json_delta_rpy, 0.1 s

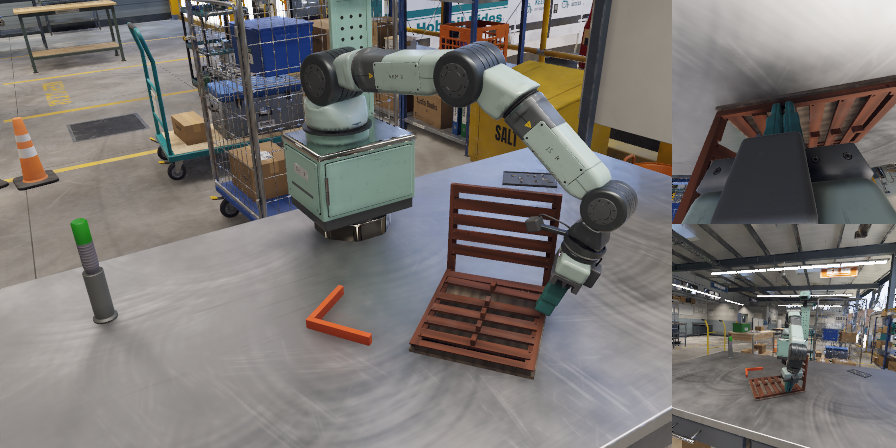R 554 95 35, -27 -21 -94, 62 -79 0, 6. Camera 1164 -625 656, -80 40 -44, 47 88 -6

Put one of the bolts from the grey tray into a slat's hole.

{"arm": {"position": {"x": -0.5, "y": 0.1, "z": 0.2}, "grip": 0.04}}
